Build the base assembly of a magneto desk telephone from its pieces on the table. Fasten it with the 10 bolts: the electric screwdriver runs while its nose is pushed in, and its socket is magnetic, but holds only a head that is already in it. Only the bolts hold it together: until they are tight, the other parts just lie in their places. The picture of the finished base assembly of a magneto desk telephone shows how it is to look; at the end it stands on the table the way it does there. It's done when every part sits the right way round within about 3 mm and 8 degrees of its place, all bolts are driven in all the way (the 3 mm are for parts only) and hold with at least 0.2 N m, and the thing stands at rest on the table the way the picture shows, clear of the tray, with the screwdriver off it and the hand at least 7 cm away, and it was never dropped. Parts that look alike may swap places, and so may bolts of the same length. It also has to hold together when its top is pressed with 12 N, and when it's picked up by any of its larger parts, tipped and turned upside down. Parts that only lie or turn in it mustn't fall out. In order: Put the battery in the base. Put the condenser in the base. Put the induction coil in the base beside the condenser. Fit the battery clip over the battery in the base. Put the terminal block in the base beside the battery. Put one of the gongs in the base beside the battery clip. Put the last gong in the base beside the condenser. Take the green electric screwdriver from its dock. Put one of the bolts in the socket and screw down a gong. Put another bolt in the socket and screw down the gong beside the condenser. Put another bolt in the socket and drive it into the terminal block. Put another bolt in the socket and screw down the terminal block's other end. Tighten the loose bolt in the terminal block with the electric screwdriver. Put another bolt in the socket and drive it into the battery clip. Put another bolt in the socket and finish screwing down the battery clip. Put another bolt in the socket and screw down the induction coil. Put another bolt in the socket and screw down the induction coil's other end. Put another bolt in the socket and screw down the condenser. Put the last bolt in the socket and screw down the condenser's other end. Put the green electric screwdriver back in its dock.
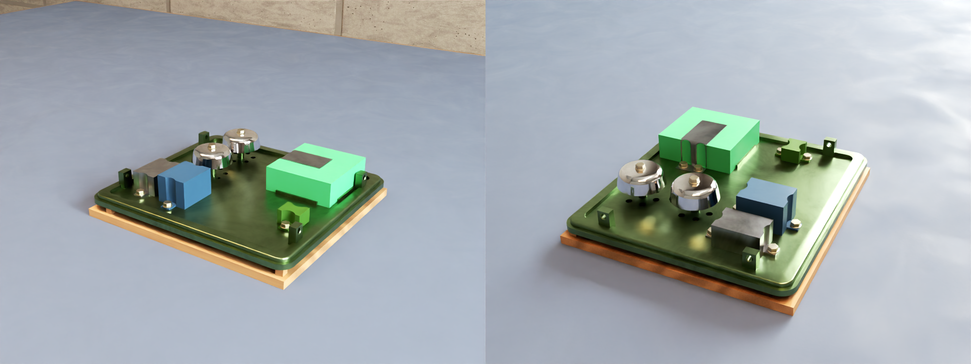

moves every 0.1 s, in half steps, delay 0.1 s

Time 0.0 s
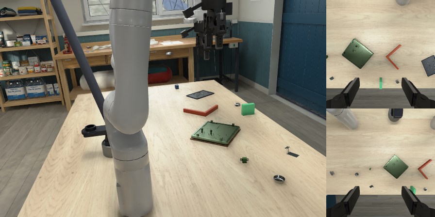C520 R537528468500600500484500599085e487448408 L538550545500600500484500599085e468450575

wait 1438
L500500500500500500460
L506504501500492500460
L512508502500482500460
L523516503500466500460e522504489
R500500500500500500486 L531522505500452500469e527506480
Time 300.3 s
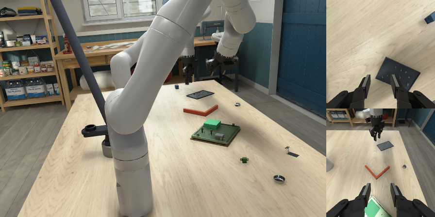C520 R551564533489571570599499515044e529466418 L527599640500600500541500591045e536499564

L466506605500466500500
L466506602500466500500e501528603
L463510603500466500500
L462514600501466498500
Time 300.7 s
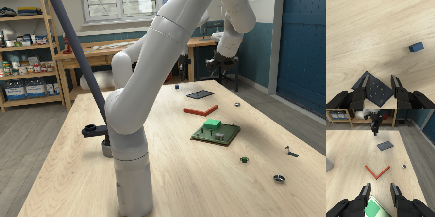C520 R551564533490571570599499515044e529466418 L520601661500600500517500599045e537505586

L460516599503466499500e486536597
L463524589500468500500
L465532581500470500500
L472534565503474499500
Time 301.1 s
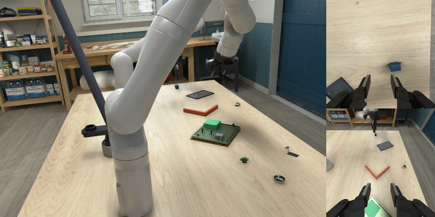C520 R551564533490571570599499515044e529466417 L512605681499600499493500600045e533513607

L484530543503482499500
L492524523501490498500
L496516512501494498500e501518512
hold
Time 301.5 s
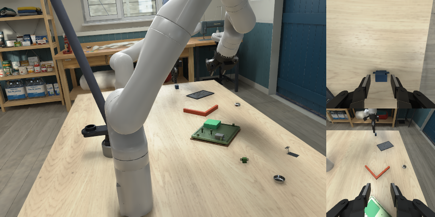C520 R551564533489571570599500515044e529466418 L509610687500600500483500599045e532517613

L502502501
hold
hold
hold
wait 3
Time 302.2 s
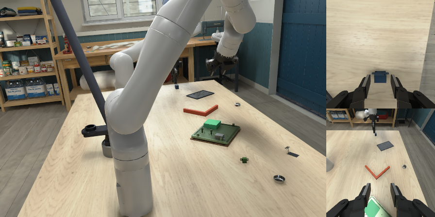C520 R551564533489571570599500515044e529466418 L509611688500600500483500599045e532518613

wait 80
L502502501
L502506501
L501514498
L501518498
L501518498
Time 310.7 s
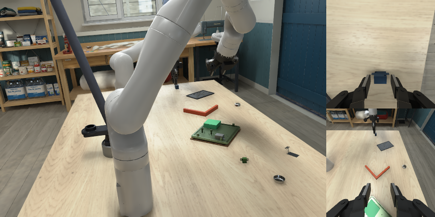C520 R551564533489571570599500515044e529466418 L510613687500600500483500599045e533520613

L500516500
L500512500
L500508500
hold
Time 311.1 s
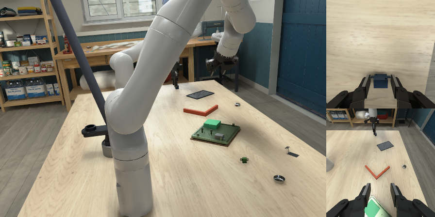C520 R551564533489571570599500515044e529466418 L510616687500600500483500599045e533521614

hold
L500500500500500500478
hold
hold
hold
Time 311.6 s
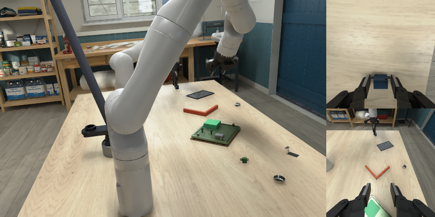C520 R551564533489571570599500515044e529466418 L510616687500600500483500599031e533521614

L500500500
hold
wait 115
R500504504 L500498500
R498508508 L500494500
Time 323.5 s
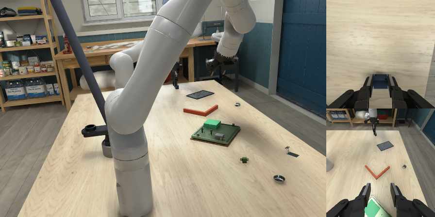C520 R551564533490571570599499515044e529466418 L510616687500600500483500599031e533521614

R496518516 L501484498500502500500
R496526525 L504472493497506501500
R493532530 L510462478494512499500
R496530529 L513454459490518497500
